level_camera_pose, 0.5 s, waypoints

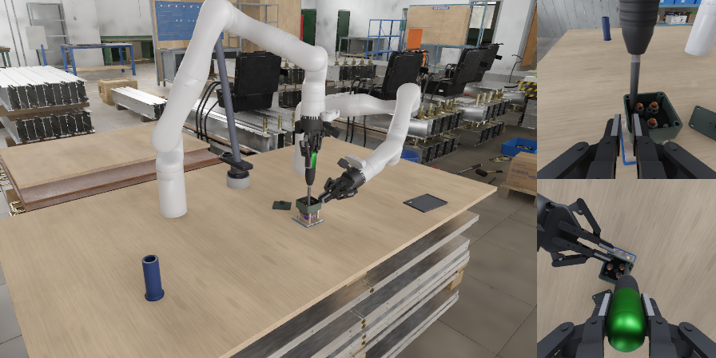R 142 408 1152, 2 100 -1, -51 0 -86, 32. L 205 553 1175, -81 37 -46, -49 0 87, 12. Camera 645, 0 38 92, 100 -1 0
R536602538502600499449500414032 L551638544419537454451500587012

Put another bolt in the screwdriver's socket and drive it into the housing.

R536600538502600499449500414023 L551639544420537454450500587012
